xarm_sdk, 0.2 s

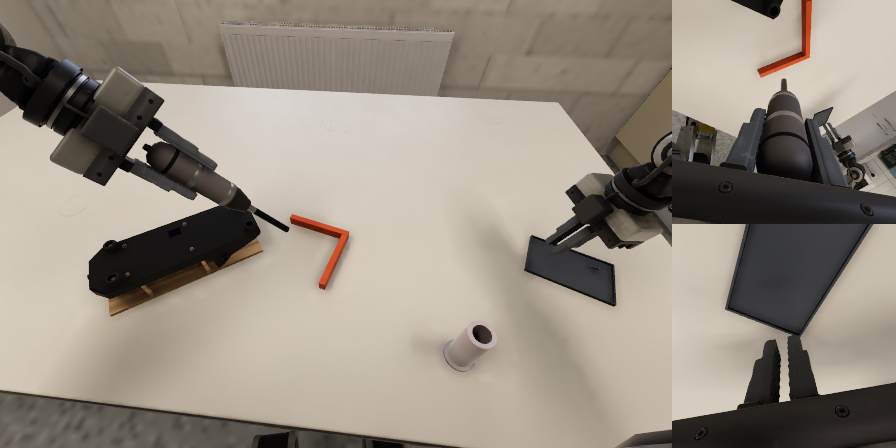R 378 -433 69, 8 20 -98, -100 -2 -8, 9. L 418 140 242, 1 -63 -78, 59 -63 51, 35. Base. Head -6 50. Camera 117 -8 487, 64 -7 -77, -10 -99 0
right.set_servo_cartesian([378.4, -433.5, 69.1, -175.2, 11.4, -88.0])
right.set_gripper_position(73)
left.set_servo_cartesian([417.9, 140.2, 242.4, 146.5, 21.0, 29.7])
left.set_gripper_position(269)
base.move(0.0, 0.0, 0.0)
head.move(-6.0, 50.0)

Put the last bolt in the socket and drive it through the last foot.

right.set_servo_cartesian([369.9, -480.5, 59.8, -179.0, 7.4, -103.6])
right.set_gripper_position(75)
left.set_servo_cartesian([417.8, 140.2, 243.6, 146.4, 21.0, 29.7])
left.set_gripper_position(194)
base.move(-0.1, 0.0, 0.0)
